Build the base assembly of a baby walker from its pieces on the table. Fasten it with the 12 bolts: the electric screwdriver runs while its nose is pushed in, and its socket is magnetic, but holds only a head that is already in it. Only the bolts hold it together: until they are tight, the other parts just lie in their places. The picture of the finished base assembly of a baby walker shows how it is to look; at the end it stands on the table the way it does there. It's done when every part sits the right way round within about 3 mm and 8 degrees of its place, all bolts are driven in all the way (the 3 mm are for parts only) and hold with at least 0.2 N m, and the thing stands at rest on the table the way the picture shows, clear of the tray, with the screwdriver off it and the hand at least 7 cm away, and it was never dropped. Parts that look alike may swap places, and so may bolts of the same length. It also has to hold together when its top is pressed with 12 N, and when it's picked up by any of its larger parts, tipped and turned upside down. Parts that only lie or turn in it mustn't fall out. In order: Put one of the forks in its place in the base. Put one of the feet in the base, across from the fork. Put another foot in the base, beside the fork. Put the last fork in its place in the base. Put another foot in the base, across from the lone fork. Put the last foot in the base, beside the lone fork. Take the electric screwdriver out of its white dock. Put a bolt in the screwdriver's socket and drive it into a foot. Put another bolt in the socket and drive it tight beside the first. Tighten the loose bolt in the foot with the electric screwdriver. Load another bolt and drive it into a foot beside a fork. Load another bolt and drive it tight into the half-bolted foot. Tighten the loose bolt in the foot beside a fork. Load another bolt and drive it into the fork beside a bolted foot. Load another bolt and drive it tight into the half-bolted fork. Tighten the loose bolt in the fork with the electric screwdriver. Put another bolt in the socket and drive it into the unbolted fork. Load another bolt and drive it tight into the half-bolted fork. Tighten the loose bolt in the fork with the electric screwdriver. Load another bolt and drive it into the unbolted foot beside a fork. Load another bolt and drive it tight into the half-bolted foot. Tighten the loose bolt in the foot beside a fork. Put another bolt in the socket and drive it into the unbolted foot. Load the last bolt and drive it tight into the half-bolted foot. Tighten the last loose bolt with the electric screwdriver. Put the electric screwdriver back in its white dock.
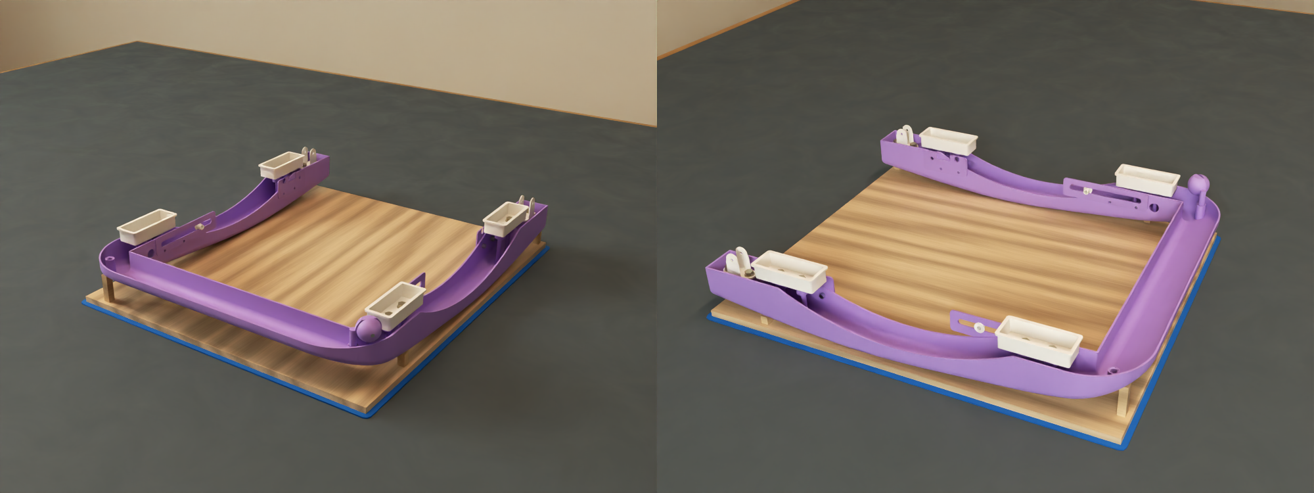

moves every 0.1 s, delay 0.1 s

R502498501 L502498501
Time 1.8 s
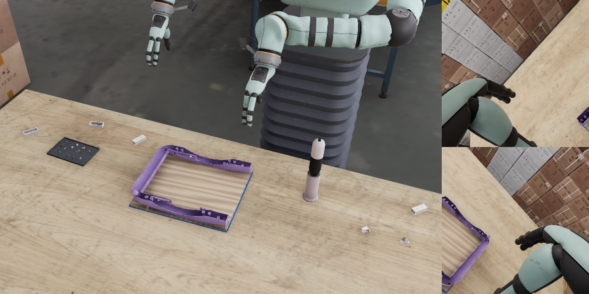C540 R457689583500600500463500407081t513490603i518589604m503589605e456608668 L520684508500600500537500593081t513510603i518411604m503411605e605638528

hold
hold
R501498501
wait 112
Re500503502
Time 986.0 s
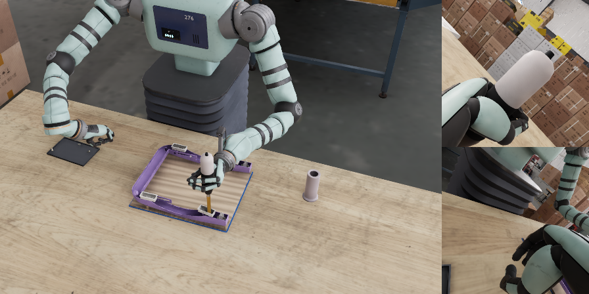C540 R406763570508597523590483540003t515528590i515550591m505537562e369717619 L482734496408499461461497592000t513468602i517463603m503464601e556746593

R482510522501481500500
R482511522501482500500
R481512523501482500500e493496503
R481512523501482500500e492491502
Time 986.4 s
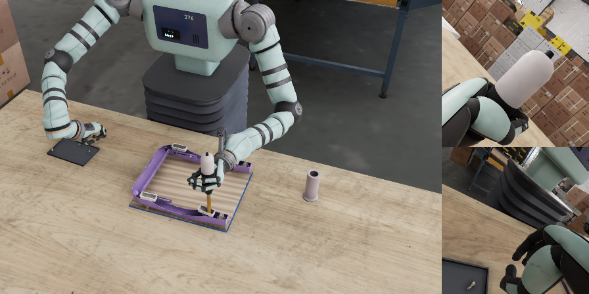C540 R398768579502597525576482563003t515528590i515550591m505537562e367717621 L483734496408499461461497592000t513468602i517463603m503464601e556746593

R483511521501483500500e493490501
R484510517501484500500
R486508513500488500500e497497501
R490506509500492499500
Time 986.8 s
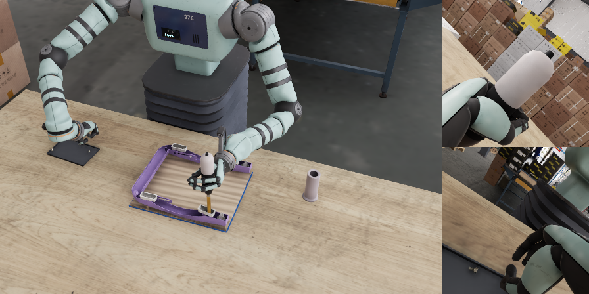C540 R389774588496597526556481580003t515528590i515550591m505537562e363714622 L483734496408499460461497592000t513468602i517463603m503464601e556746593

R493503505500495500500e499496498
R496501503
hold
R500499501
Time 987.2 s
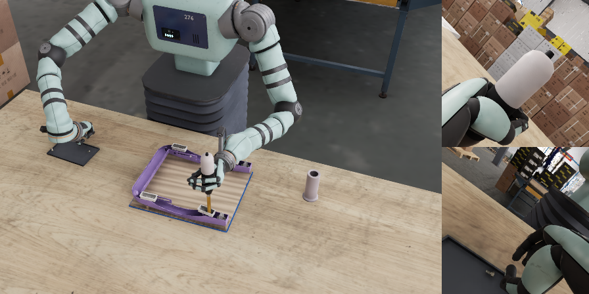C540 R386776591494597525549481585003t515528590i515550591m505537562e362712623 L482734496408499460461497592000t513468602i517463603m503464601e556746593

hold
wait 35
R499499500
R497500500
R495500500
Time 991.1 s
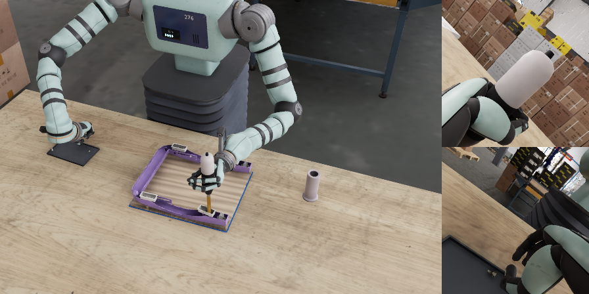C540 R385777590494597525550481585003t515528590i515550591m505537562e362712623 L483734496408499460461497592000t513468602i517463603m503464601e556746593

R492501499
R490501499
R491501498
R493502498500500500500
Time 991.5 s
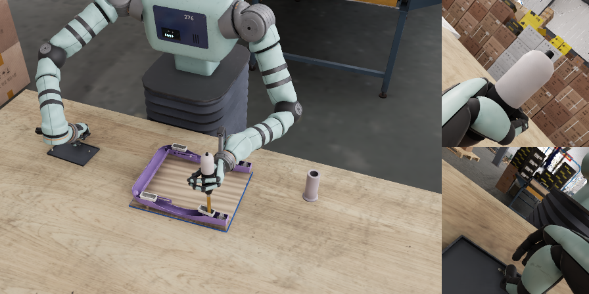C540 R381778590494597525550481585003t515528590i515550591m505537562e363712622 L482734496408499460461497592000t513468602i517463603m503464601e556746593

R496504499
R498504500
R500503501
R501502501
